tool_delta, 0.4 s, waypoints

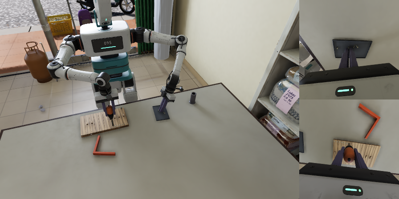R -259 850 838, 0 100 0, -96 0 -29, 38. L 69 982 998, -31 94 -13, 38 0 -92, 4. Base. Camera 1761, -1 66 75, 100 2 0

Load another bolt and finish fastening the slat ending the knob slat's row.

R499500502500499500490 L504500501500529500503
